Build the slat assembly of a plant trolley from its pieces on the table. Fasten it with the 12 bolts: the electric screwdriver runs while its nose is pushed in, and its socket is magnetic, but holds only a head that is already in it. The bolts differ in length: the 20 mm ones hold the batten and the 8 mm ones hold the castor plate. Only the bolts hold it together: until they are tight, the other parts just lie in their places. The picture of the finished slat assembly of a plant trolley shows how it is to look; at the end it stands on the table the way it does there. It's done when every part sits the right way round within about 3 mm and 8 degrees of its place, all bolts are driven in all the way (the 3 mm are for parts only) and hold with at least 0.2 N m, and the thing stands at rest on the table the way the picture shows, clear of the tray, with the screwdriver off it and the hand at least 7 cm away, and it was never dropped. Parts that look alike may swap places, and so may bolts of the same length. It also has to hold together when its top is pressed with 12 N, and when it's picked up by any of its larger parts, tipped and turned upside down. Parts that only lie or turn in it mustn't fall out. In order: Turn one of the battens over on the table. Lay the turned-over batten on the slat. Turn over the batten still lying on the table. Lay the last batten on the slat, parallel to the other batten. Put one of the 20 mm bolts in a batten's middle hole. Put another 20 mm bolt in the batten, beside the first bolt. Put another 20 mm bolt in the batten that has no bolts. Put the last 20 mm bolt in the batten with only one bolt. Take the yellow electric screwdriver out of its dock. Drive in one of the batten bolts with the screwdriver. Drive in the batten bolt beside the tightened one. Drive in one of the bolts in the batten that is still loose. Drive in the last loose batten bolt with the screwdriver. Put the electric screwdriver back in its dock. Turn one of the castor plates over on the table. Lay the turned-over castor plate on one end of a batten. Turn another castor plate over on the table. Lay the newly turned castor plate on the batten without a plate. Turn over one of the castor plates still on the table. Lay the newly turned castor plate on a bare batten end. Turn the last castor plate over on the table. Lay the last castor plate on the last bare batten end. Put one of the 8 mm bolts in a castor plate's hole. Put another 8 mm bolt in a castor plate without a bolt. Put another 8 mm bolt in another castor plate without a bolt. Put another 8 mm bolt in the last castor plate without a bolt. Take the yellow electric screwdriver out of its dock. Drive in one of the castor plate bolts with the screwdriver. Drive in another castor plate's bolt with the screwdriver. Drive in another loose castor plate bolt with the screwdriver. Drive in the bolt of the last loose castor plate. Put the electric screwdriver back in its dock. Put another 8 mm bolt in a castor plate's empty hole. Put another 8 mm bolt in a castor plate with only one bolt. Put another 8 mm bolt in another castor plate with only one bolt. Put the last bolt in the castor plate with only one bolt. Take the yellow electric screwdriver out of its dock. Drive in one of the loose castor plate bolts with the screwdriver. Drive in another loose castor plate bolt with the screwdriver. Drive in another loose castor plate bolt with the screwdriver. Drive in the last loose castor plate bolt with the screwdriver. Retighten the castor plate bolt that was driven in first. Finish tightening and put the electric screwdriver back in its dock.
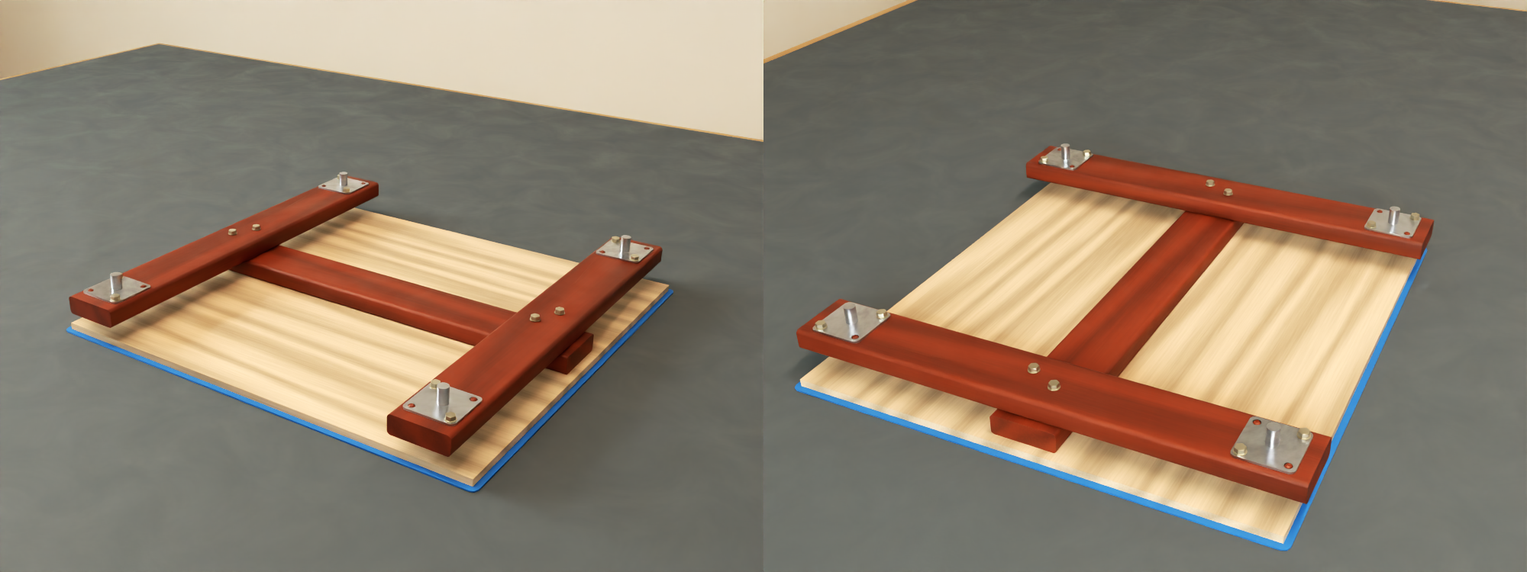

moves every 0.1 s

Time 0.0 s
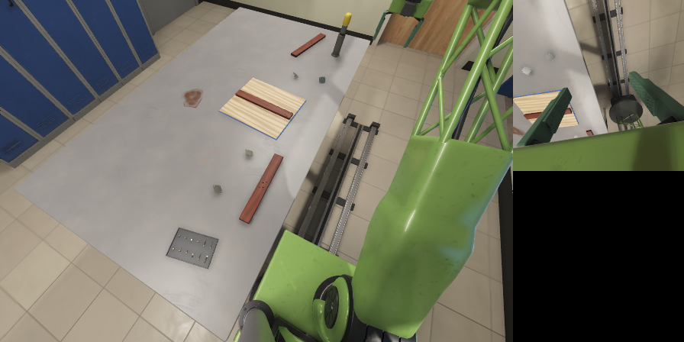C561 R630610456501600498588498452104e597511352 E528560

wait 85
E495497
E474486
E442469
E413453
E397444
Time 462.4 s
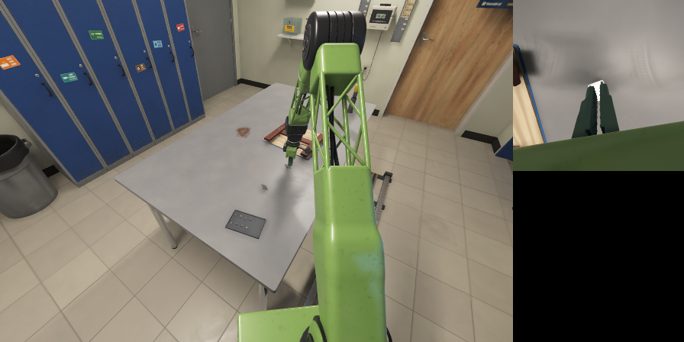C543 R547684462499600498471498404007e548528395 E495542

R507504497500482500500
R504502498500489500500
R502501499
hold
hold
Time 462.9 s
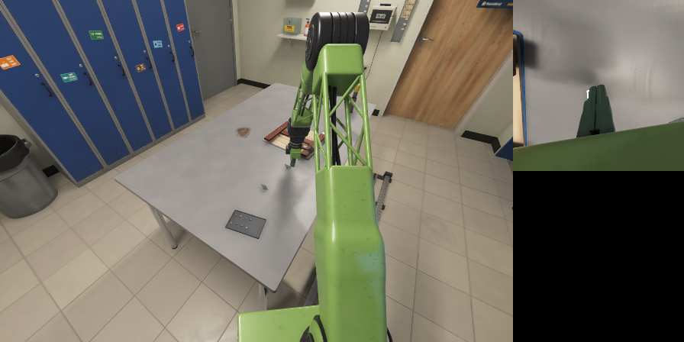C543 R550686461499600498495498400000e549528395 E495542

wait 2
R500503500
R500508500
R500509500
R500507501
R500504501
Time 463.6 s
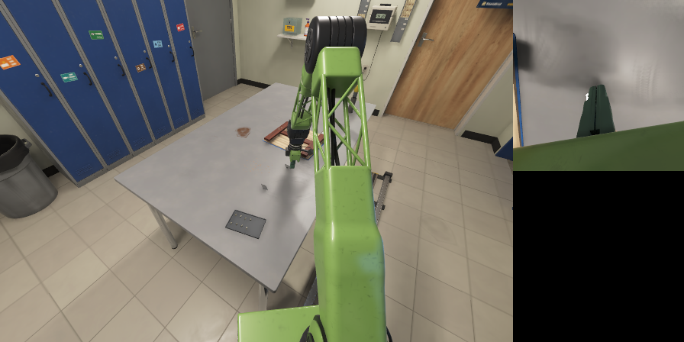C543 R550689461500600498494498400000e549530397 E495542

R500504500
R500503499
R500503499
R500502500
R500501500
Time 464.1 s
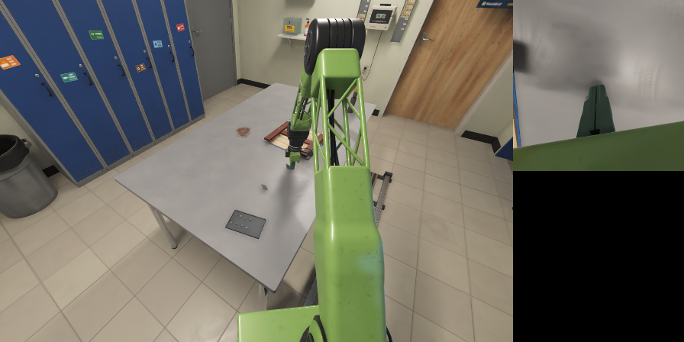C543 R550691461500600498494498400000e549531397 E495542

hold
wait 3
R500499500
R500494500
R499488500500499500514
R499484501500499500508
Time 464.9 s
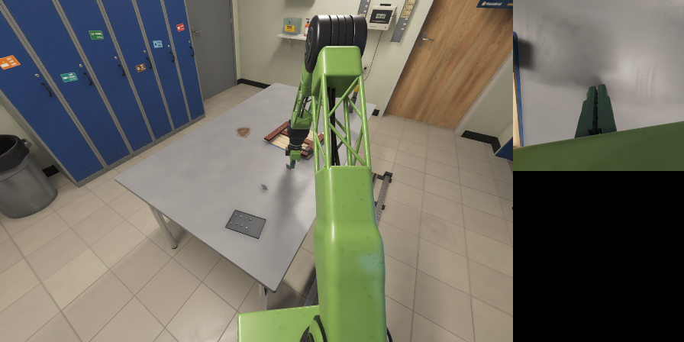C543 R550687461500600498495498400010e549530396 E495542

R497484502500500500540
R491484504500500500536
R487487506500500500539
R489497506
R493504504
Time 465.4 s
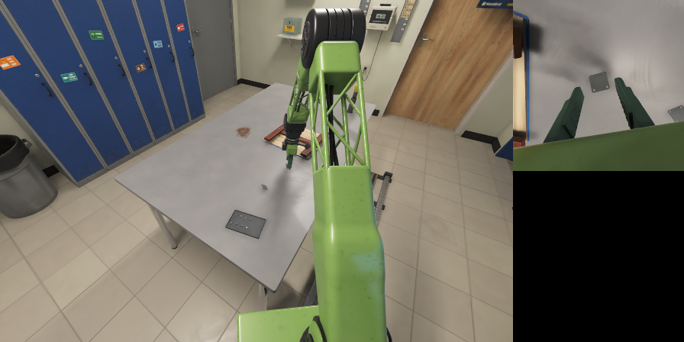C543 R545682463500600498495498400054e546526393 E495542

R496504502
hold
hold
hold
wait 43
R500499500499497499500
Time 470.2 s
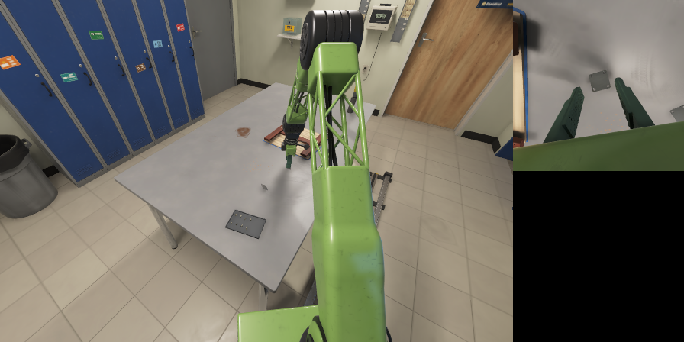C543 R544682463500600498496498400053e546527394 E495542

R500498500498491498504
R499496500497483497500
R499495499496477496500
R499495498495474496497
R500495498494473495500
